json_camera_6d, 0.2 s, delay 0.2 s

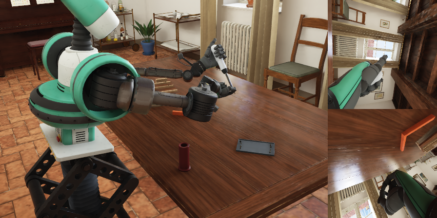R 329 -85 1478, 94 -14 31, -26 27 93, 0, tips 18 41 106, 19 53 107, 7 45 63, -10 43 56, -22 42 51. L 273 -303 1466, 56 -58 -60, -58 24 -78, 0, tips 69 -94 79, 21 -35 77, 5 -29 66, -11 -27 62, -26 -32 68. Base. Camera 706, -4 -91 -41
{"right": {"position": [0.329, -0.085, 1.478], "rotation": [0.216, 0.953, -0.212, -0.264, 0.266, 0.927], "gripper": 0.000, "thumb": [0.018, 0.041, 0.106], "index": [0.019, 0.053, 0.107], "middle": [0.007, 0.045, 0.063], "ring": [-0.010, 0.043, 0.056], "little": [-0.022, 0.042, 0.051]}, "left": {"position": [0.273, -0.303, 1.466], "rotation": [-0.592, -0.780, 0.201, -0.583, 0.243, -0.776], "gripper": 0.000, "thumb": [0.069, -0.094, 0.079], "index": [0.021, -0.035, 0.077], "middle": [0.005, -0.029, 0.066], "ring": [-0.011, -0.027, 0.062], "little": [-0.026, -0.032, 0.068]}, "base": [0.000, 0.000, 0.000]}

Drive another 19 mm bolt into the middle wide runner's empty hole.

{"right": {"position": [0.330, -0.085, 1.476], "rotation": [0.204, 0.962, -0.183, -0.114, 0.210, 0.971], "gripper": 0.000, "thumb": [0.020, 0.055, 0.096], "index": [0.022, 0.038, 0.096], "middle": [0.007, 0.045, 0.063], "ring": [-0.010, 0.043, 0.056], "little": [-0.021, 0.042, 0.051]}, "left": {"position": [0.278, -0.305, 1.472], "rotation": [-0.601, -0.782, 0.162, -0.463, 0.176, -0.868], "gripper": 0.000, "thumb": [0.064, -0.095, 0.080], "index": [0.021, -0.035, 0.071], "middle": [0.005, -0.031, 0.060], "ring": [-0.011, -0.029, 0.058], "little": [-0.027, -0.034, 0.064]}, "base": [0.000, 0.000, 0.000]}
